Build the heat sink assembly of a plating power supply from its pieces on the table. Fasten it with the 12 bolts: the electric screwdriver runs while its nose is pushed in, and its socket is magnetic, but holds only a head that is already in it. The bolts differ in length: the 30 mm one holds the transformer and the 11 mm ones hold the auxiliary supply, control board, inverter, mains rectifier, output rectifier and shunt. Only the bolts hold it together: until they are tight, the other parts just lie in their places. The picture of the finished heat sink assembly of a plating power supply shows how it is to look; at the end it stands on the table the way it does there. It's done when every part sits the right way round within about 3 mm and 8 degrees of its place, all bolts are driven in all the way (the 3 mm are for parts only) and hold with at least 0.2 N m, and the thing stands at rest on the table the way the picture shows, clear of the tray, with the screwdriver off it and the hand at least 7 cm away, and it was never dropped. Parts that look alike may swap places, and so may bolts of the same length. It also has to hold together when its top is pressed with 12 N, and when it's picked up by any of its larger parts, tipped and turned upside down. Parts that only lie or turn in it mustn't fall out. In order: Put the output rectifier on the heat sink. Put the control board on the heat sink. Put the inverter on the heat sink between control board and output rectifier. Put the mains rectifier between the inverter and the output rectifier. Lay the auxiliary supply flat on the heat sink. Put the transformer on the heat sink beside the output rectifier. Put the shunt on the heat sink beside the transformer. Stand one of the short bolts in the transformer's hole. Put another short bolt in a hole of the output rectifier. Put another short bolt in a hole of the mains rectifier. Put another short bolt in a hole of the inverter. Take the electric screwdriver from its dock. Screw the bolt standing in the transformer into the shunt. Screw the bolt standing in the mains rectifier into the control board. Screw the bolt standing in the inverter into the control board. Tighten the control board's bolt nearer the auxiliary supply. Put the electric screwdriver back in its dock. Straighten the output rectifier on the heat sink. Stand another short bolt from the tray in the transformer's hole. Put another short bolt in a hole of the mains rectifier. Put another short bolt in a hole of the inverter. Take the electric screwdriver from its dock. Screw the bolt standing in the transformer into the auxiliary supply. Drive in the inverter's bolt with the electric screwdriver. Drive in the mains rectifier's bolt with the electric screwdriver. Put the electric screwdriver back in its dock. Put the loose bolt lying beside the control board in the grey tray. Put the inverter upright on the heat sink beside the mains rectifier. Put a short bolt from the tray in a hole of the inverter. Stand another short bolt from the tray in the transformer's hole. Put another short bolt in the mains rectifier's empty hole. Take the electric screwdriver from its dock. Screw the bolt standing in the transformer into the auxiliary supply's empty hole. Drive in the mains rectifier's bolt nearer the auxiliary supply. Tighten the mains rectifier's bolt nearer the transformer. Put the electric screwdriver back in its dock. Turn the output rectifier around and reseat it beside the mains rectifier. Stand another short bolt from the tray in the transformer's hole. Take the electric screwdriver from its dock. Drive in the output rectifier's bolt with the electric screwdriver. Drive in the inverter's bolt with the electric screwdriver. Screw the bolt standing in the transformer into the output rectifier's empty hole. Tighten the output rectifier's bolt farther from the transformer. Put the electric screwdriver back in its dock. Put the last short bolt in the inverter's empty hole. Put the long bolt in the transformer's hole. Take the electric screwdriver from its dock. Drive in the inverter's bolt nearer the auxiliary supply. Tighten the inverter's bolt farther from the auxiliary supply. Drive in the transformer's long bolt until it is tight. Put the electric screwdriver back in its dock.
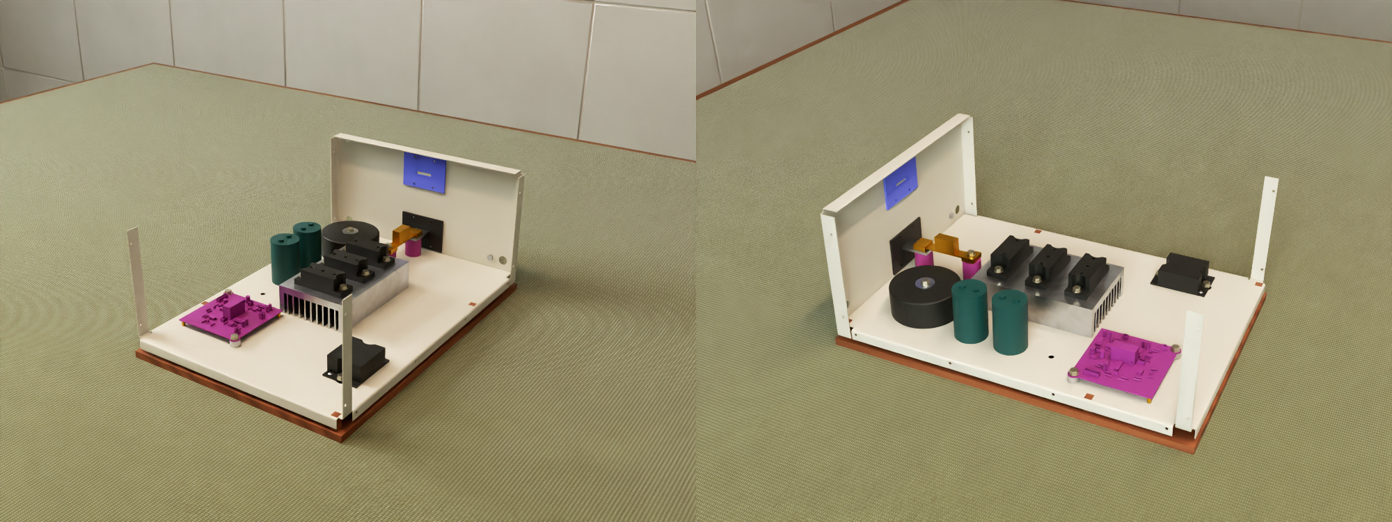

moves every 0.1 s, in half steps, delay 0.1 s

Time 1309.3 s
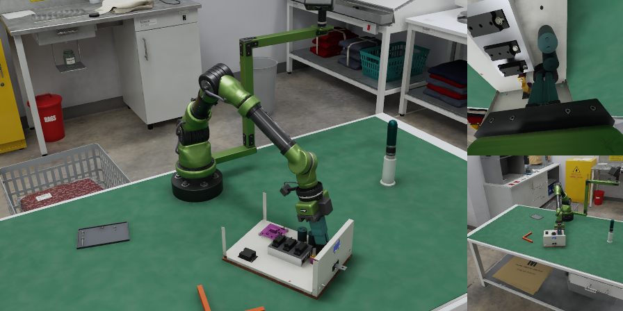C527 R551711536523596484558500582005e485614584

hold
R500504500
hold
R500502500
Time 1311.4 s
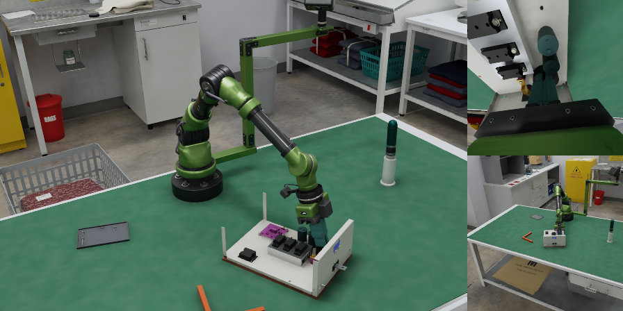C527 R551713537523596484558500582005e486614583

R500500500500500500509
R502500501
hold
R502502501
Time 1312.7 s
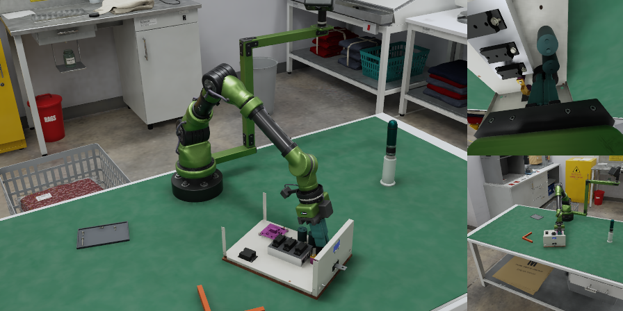C527 R551713537523596484558500582005e488614585

hold
hold
hold
hold
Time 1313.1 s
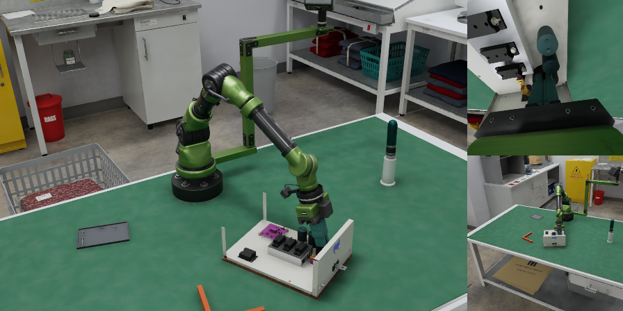C527 R551713537523596484558500582005e488614585

hold
hold
hold
hold
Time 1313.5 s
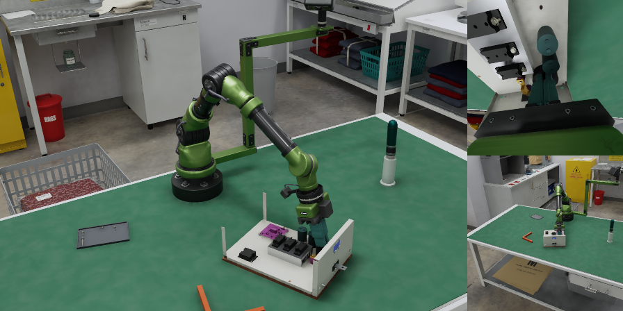C527 R551713537523596484558500582005e488614585

hold
hold
hold
hold
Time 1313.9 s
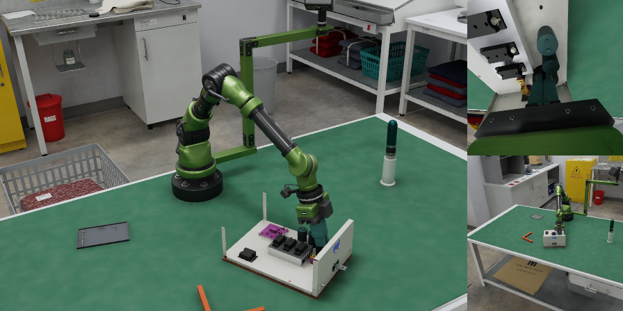C527 R551713537523596484558500582005e488614585

hold
hold
hold
hold
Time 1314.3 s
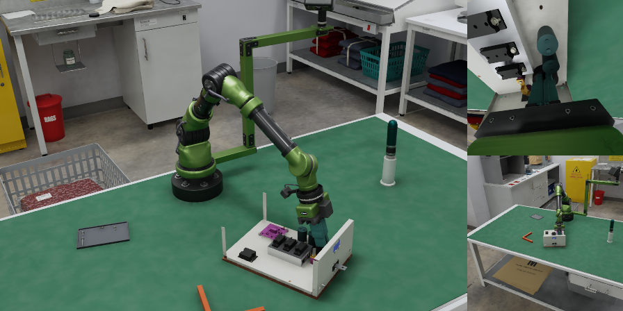C527 R551713537523596484558500582005e488614585

hold
hold
hold
hold
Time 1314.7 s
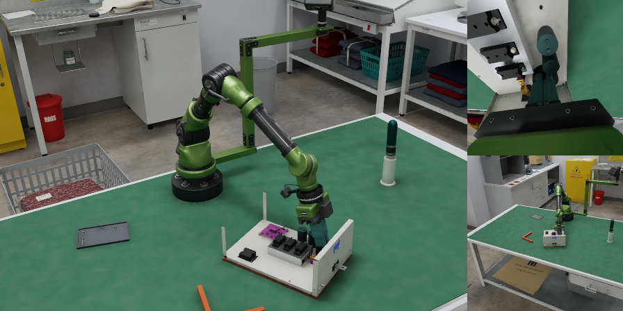C527 R551713537523596484558500582005e488614585

hold
hold
hold
hold
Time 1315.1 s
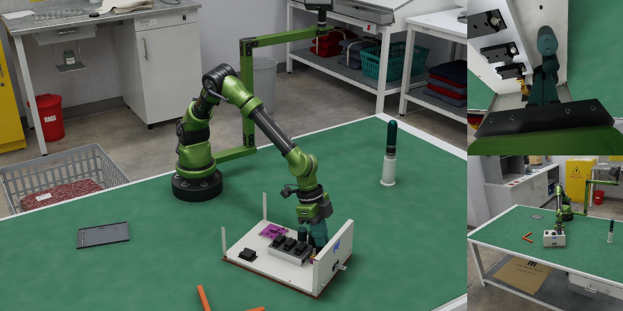C527 R551713537523596484558500582005e488614585

hold
hold
hold
hold
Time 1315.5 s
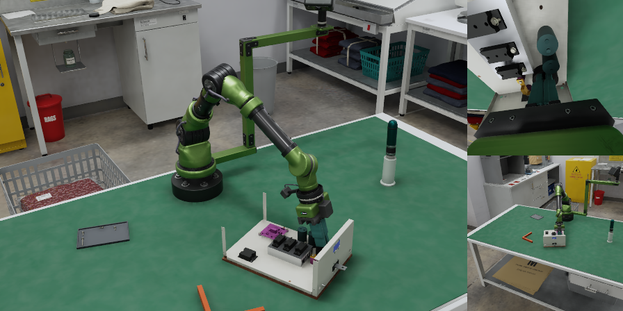C527 R551713537523596484558500582005e488614585

hold
hold
hold
hold
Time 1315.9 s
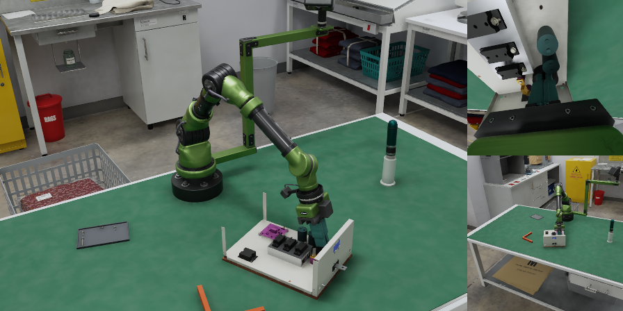C527 R551713537523596484558500582005e488614585

hold
hold
hold
hold
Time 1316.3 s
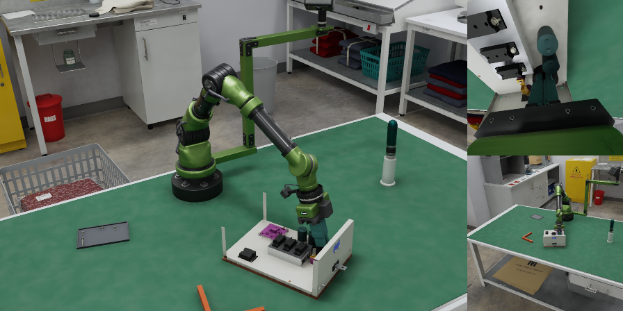C527 R551713537523596484558500582005e488614585

hold
hold
hold
hold
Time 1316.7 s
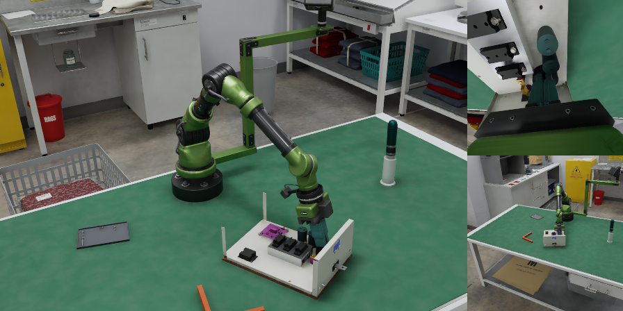C527 R551713537523596484558500582005e488614585

hold
hold
hold
hold
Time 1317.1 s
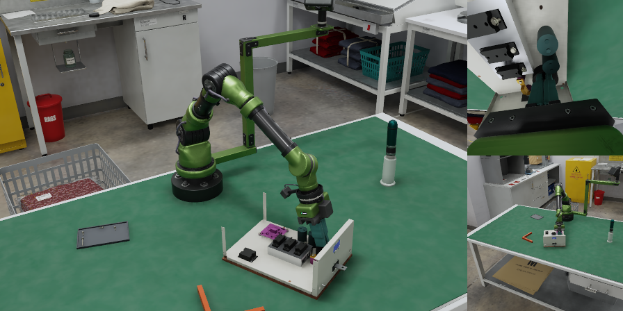C527 R551713537523596484558500582005e488614585

hold
hold
hold
hold
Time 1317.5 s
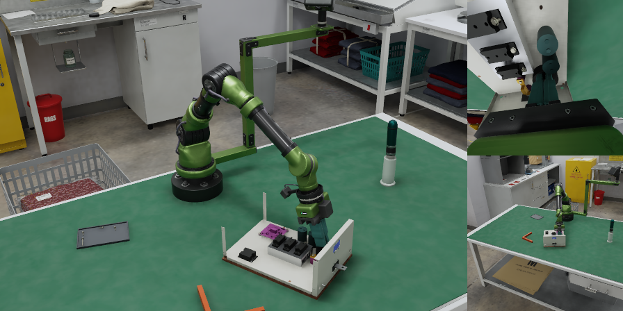C527 R551713537523596484558500582005e488614585

hold
hold
hold
hold
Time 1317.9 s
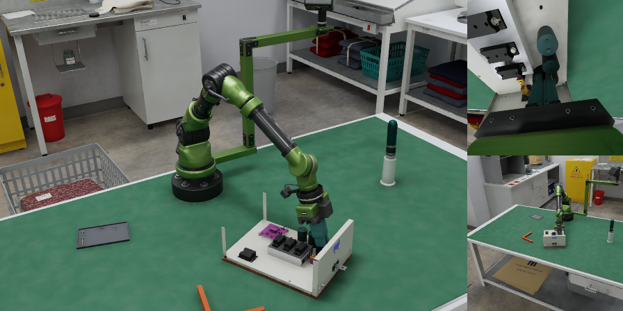C527 R551713537523596484558500582005e488614585

hold
R500500500500500500514
R500500500500500500510
hold
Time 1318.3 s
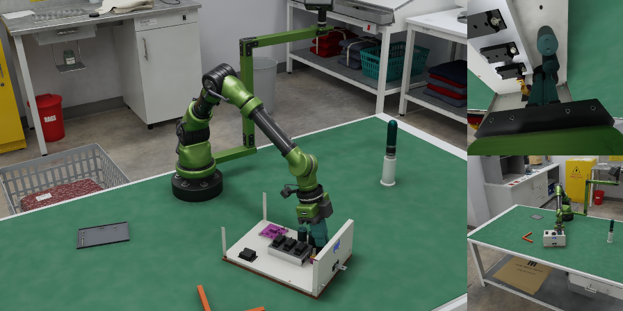C527 R551713537523596484558500582005e488614585

hold
hold
hold
hold
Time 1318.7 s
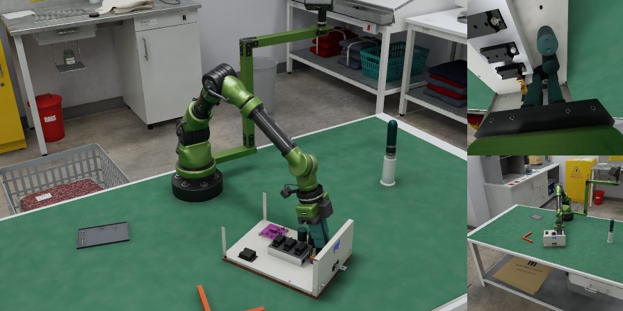C527 R551713537523596484558500582015e488614585

R500496500
R500490500
R500482500
R500476500
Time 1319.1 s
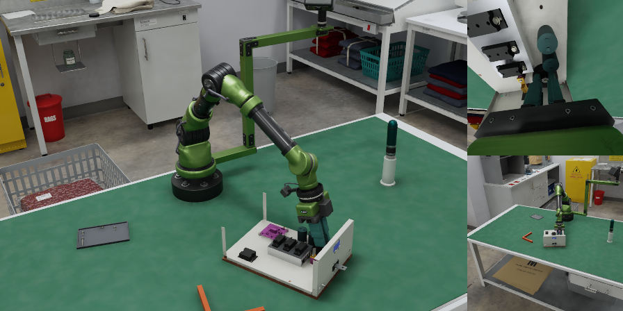C527 R551712537523596484557500582015e487614585

R493476502501504502500
R484482504501510502500
R472488508505518504500
R463490512507526506500
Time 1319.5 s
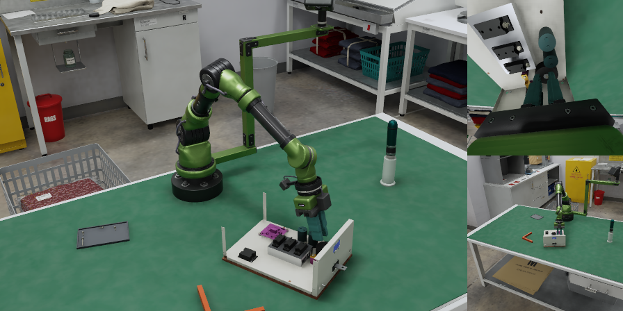C527 R549707537521596484562500579015e486611587

R454490513508532509500
R452490515510534509500
R449492516512534510500
R451492517510534509500
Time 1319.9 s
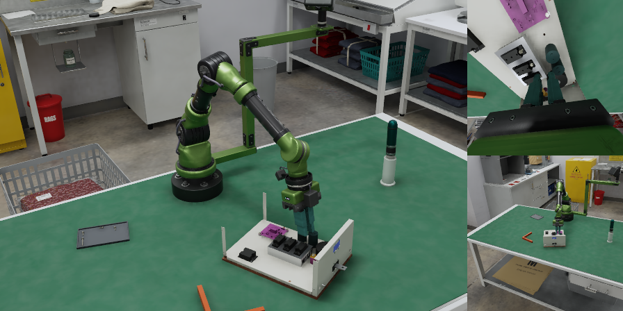C527 R539705540512598486578500562015e485607592

R451492517510534507500
R451492517513536506500
R451492517513536506500
R451492519513534506505
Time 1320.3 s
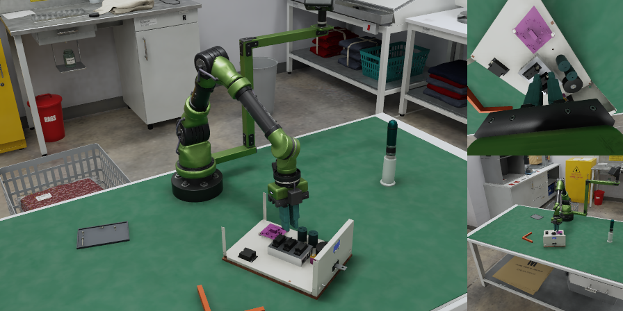C527 R529703544504600493592499540015e482605595

R452492519511534503500
R455494518512534502500
R451496517514534502500
R445496515513534504500
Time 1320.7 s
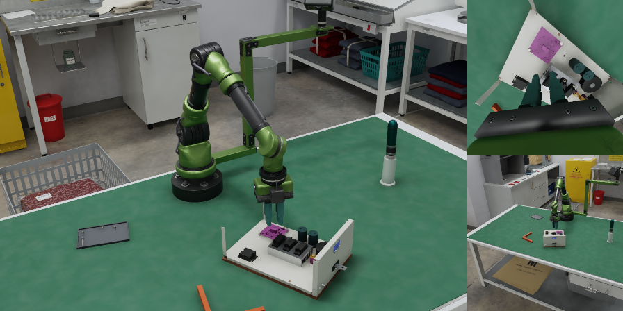C527 R519702548501600501599499515020e479602598

R434494510512534502500
R423494506513536500500
R411494503513534498500
R404494498513534498500
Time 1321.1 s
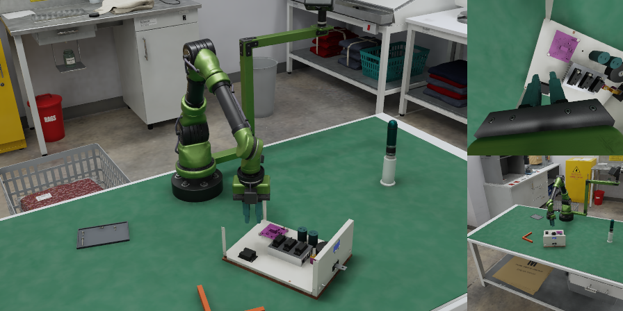C527 R504701550502599510599499489020e474600600

R401496495513534498500
R401498497513534498500
R408496500513534498500
R418496502514534496500
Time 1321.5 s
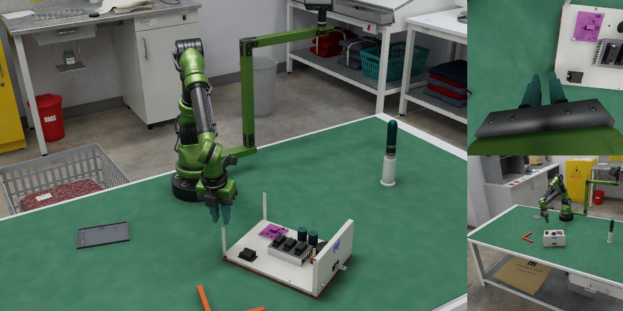C527 R482700550508598519593499464020e467599601

R431496500512534495500
R444498498510534495504
R455498497511534493500
R459500498511536493500
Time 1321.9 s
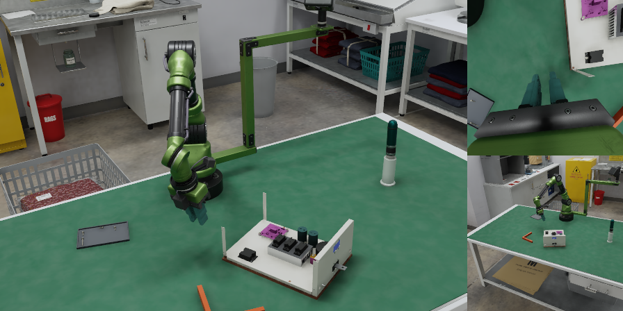C527 R469699550518595524581499442023e462599599

R463500499509536492500
R463500499509534490500
R462498501509534490500
R461496503507534490500
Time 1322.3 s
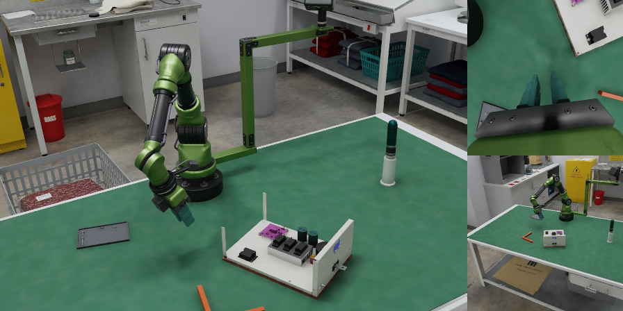C527 R460699549531592524563499422024e458601597

R461498503507534490500
R461498503505534489500
R461498503505534489500
R461498503505534489500
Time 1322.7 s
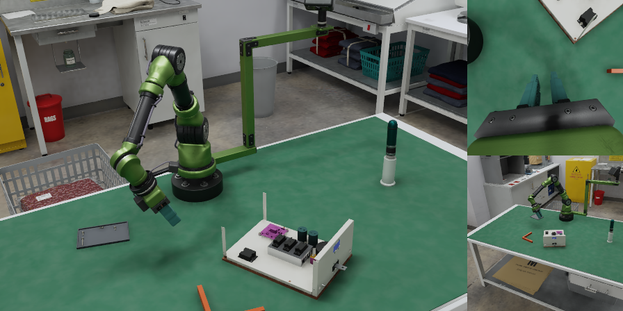C527 R452698550543588519541499409024e454602596

R461500503503536489500
R463500504504536487500
R462500507502534486500
R462500509502534488500
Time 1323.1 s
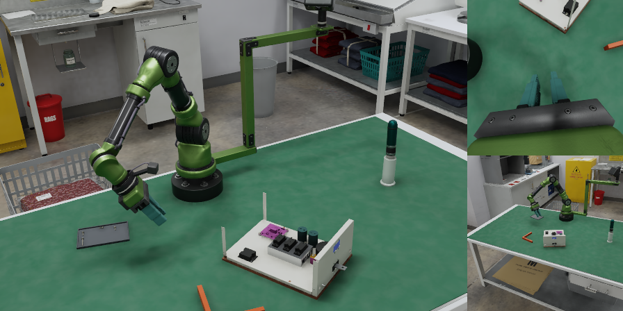C527 R444698551555583509516499401024e449603596

R462502509500534487500
R462504509500534487500
R462504509500534487500
R460504509500536487500e485508495
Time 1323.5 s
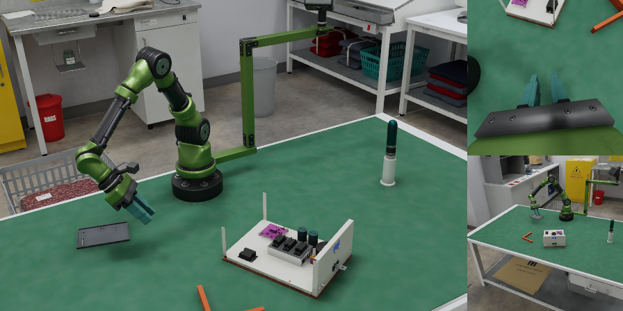C527 R436698553563577493491499400024e443603596

R459506511497536489500e488510490
R461506513497534489500e488510490
R462506516495534488500e486510490
R463508518495534488500e486510492
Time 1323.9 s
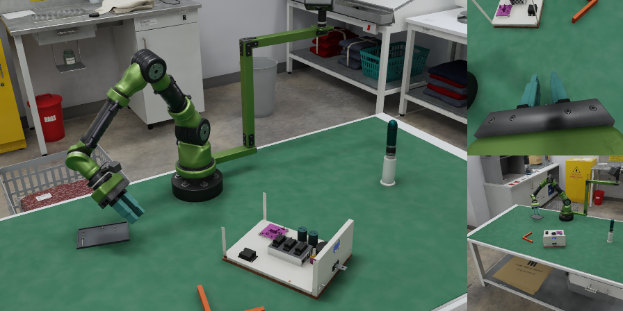C527 R427699555566571475465499406024e440605595

R465510521493534489500e484512491
R465510521493534489500e483514488
R465512521493534489500e481516486
R465512521493534489500e477520485
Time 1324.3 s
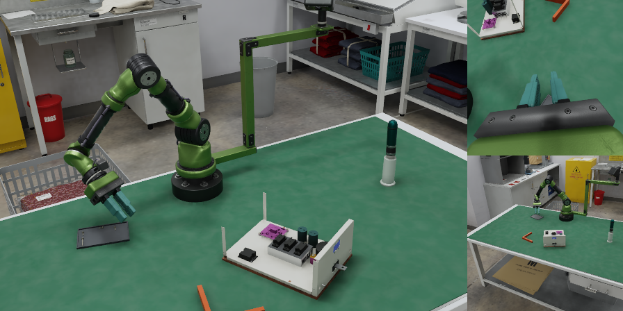C527 R420701560563564455442499418024e436608593

R466514523493534489500e475520486
R469514528492536491500e472522488
R474518532490536493500e472524488
R476520532490534493500e468528488
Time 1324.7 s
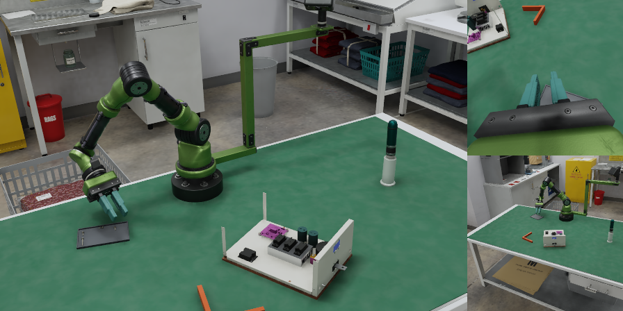C527 R413704565552556436423499436024e431612590

R477520535490534493500e463530491
R479520535490534493500e463540483
R479522534489532495500e464558468
R481524530489530495500e467572459
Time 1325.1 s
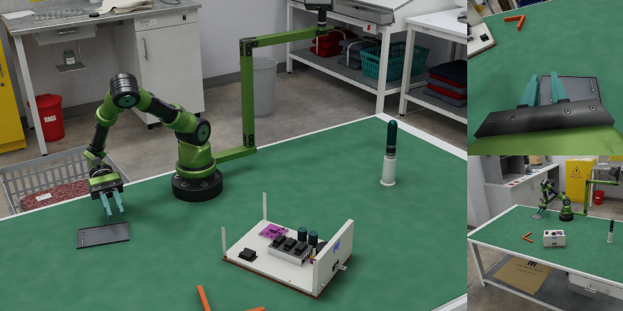C527 R408709573537548420409499458024e424619587

R482528524493524496500e470574460
R487532515496516499500e477570466
R494528507498508499500e484552476
R499520502e492534485
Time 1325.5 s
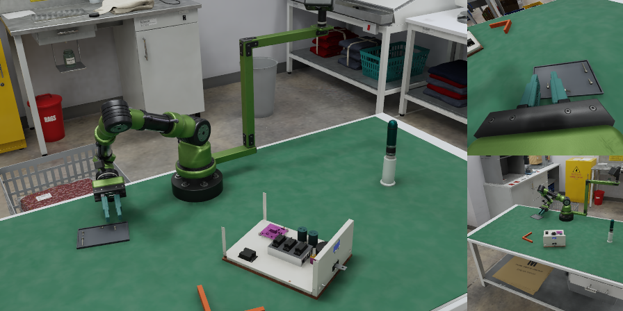C527 R404715577525543413404499472024e417634579

R500510500
hold
hold
hold
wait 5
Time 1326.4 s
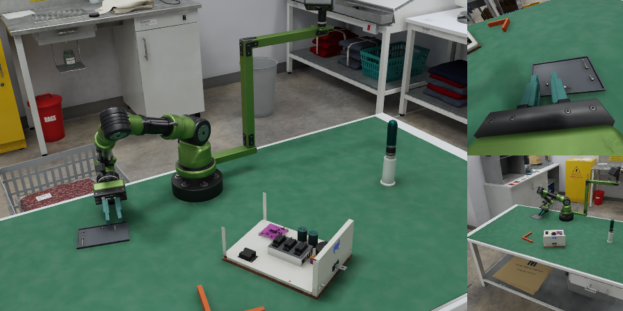C527 R404717577524543413404500473024e416639577

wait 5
R500500500498500499495
hold
R500500500500500500500
hold
R500500500500500500495
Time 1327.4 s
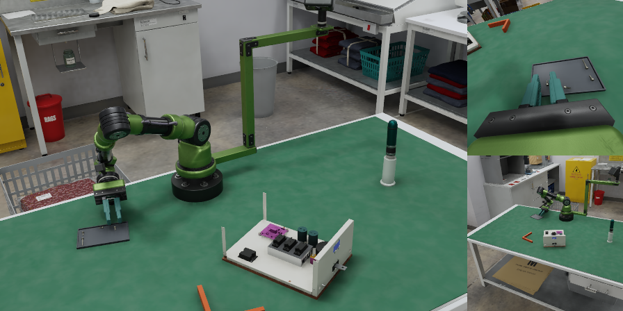C527 R404717577525543413404500473019e416639578

hold
R500500500500500500495
hold
R500502500500498500500
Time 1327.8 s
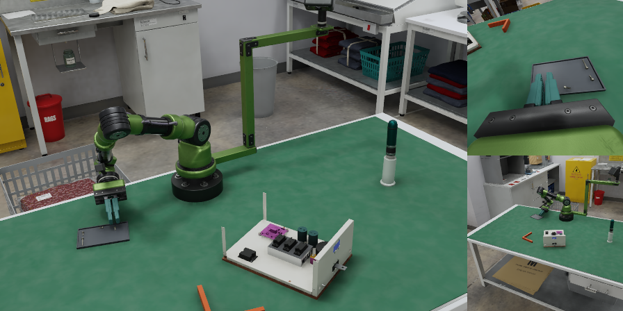C527 R404717577525543413404500473008e416639578

R501506498500494500500e500512494
R501510496500490500500
R501512496500488500500
R499510496500490500500e497516495
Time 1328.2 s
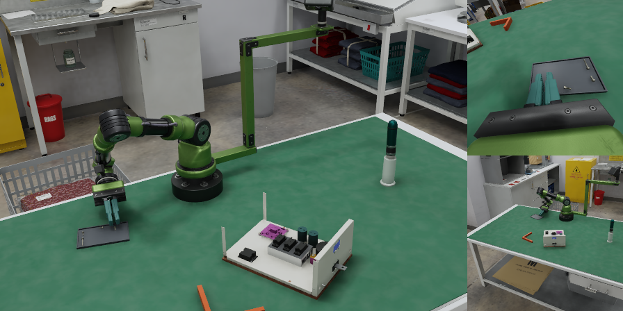C527 R405718577528543414405500469008e416640577

hold
hold
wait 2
R500500500500500500497
hold
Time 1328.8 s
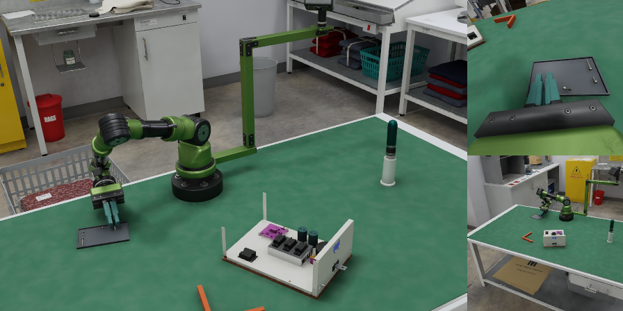C527 R404719576532543415406500465008e415642576

hold
hold
hold
hold
R500500500500500500508
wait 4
